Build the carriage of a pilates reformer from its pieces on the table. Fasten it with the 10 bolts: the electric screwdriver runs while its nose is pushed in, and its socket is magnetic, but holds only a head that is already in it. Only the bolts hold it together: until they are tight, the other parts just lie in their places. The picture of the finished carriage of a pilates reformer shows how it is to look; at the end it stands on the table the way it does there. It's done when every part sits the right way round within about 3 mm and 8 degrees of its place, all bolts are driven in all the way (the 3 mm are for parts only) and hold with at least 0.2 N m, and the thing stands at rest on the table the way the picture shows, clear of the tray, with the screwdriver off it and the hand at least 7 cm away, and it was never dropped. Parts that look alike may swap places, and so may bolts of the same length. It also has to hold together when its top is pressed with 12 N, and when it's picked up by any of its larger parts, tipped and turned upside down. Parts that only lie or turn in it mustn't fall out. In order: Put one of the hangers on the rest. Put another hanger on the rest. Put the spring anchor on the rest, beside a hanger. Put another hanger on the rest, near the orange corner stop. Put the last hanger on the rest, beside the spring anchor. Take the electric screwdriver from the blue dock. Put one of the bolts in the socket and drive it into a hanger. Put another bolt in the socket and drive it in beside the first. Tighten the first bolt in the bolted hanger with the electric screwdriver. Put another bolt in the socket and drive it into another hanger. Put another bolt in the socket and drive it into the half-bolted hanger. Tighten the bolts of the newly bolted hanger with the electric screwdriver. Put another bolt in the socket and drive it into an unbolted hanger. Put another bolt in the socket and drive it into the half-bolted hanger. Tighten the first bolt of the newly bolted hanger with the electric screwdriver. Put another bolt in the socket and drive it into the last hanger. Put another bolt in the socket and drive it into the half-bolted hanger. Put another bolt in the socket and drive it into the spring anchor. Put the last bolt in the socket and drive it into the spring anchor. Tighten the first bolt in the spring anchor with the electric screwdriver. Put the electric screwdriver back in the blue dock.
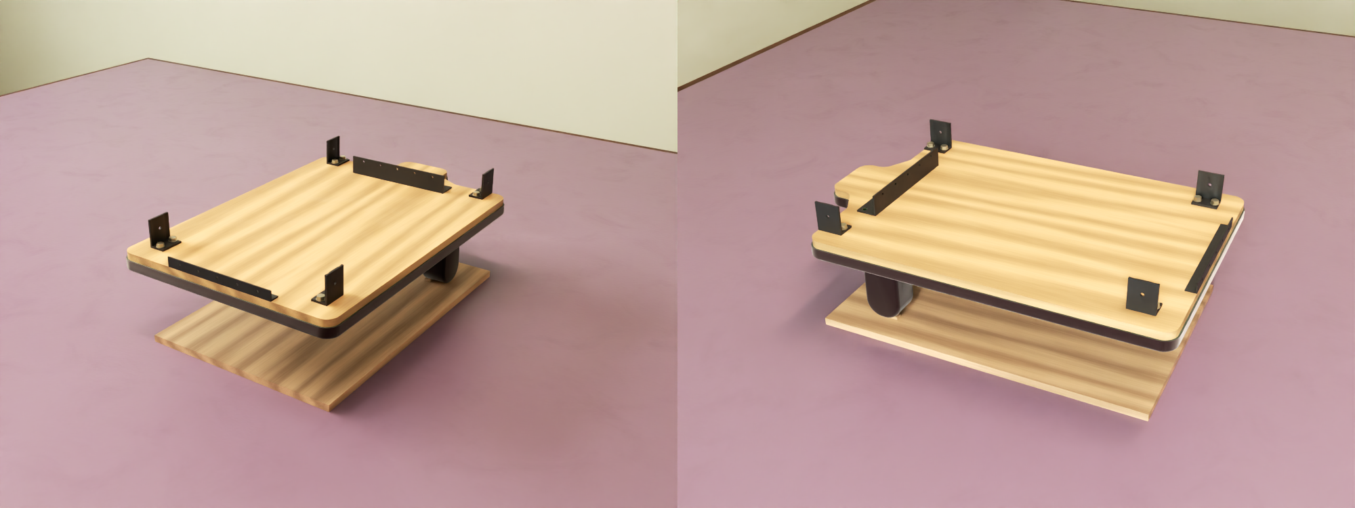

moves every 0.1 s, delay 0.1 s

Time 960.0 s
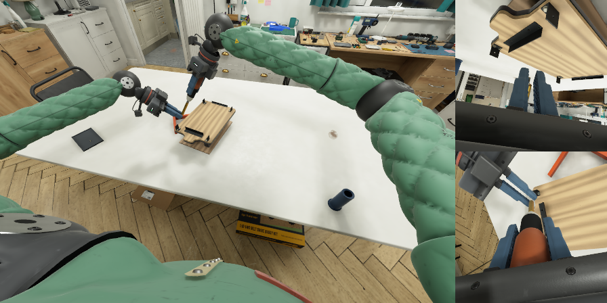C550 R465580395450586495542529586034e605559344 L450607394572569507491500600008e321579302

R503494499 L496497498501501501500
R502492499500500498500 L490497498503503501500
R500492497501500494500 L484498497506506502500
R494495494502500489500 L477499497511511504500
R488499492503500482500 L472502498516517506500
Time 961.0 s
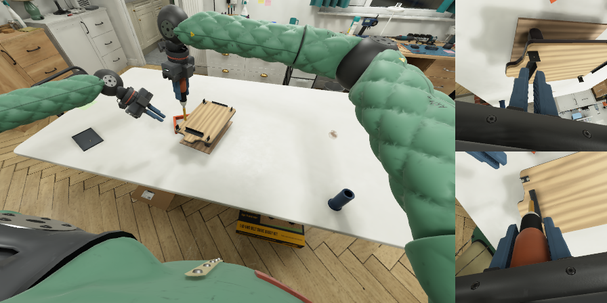C550 R456583391493600501549503587034e583538351 L429611393563578506539462584008e315560293

R496512496501500495500 L468505498520527508500
R499511497500500498500 L467505498519527508500
R500508498 L468506499518528509500
R500503499 L468507498518528509500
L468507498517528508500
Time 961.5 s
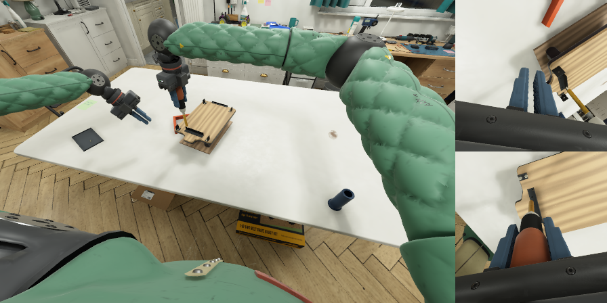C550 R454589390500600502549498587034e576537352 L412615394553585505578449537008e313542288

L468506498516529508500
L469506498515529508500
L468506498515530508500
L470505499514530508500
L469506500514530508500
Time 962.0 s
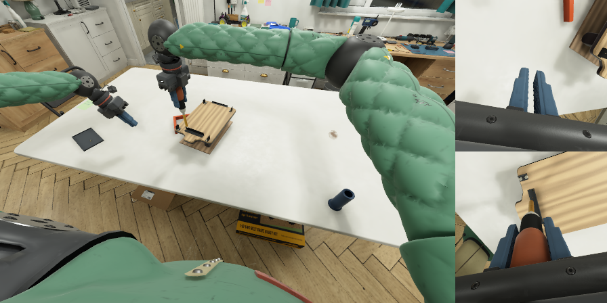C550 R454589390500600502549498587034e576537352 L396619393545589504588457482008e313531285

L469507499513530508500
L469507498512531508500
L468506497511531508500
L469505496510531507500
L469506497510532507500
